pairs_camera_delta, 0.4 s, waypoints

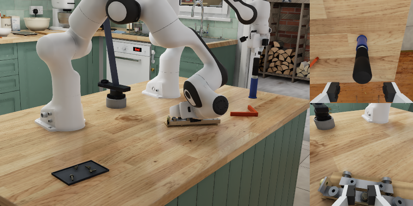R 139 30 1631, -34 8 94, 93 -9 35, 17. L 562 -276 2117, -4 96 27, 65 -18 74, 62. Camera 1295, 3 -96 -27

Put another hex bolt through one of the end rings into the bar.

R: position x=-89 y=+8 z=-121 rotation rx=-17.2 ry=+1.4 rz=-6.1 grip=+3 | L: position x=+0 y=+0 z=+0
